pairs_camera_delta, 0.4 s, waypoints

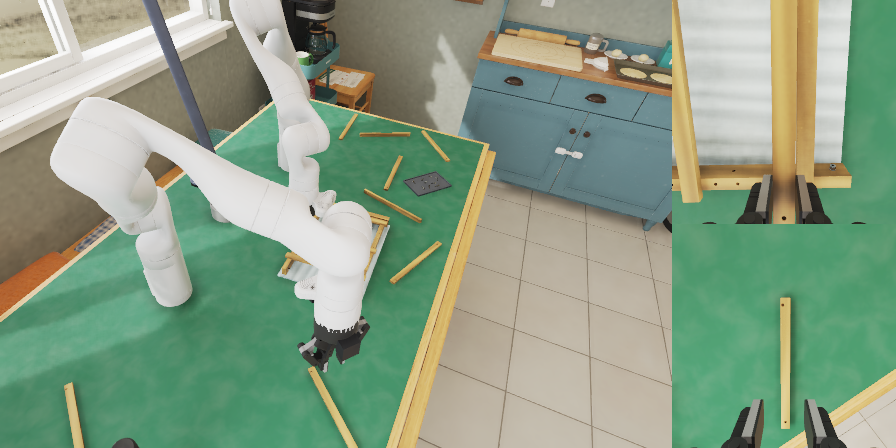R -7 246 764, -6 73 68, 88 -28 39, 29. L -94 40 1118, -9 73 67, -34 61 -71, 15. Camera 889, 5 -74 -67

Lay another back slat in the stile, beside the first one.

R: position x=+2 y=+27 z=+17 | L: position x=+1 y=+10 z=+10 rotation rx=+0.4 ry=-0.2 rz=-0.4 grip=-2
